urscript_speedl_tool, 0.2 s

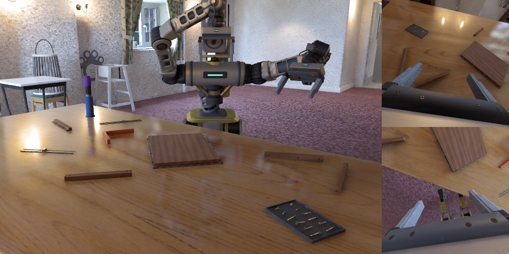R 100 72 1322, 0 100 0, -100 0 8, 110. L 346 171 1086, -54 64 -54, -71 0 71, 110. Base. Camera 1151, 0 26 97, 100 0 0

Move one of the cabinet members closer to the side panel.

speedl(in_tool([-0.001, 0.072, 0.000, 0.00, 0.02, 0.17]), a=5) # right
rq_move(0) # right
speedl(in_tool([0.068, 0.053, 0.081, -0.16, 0.00, 0.12]), a=5) # left
rq_move(0) # left
set_base([0.110, -0.009, -0.47])
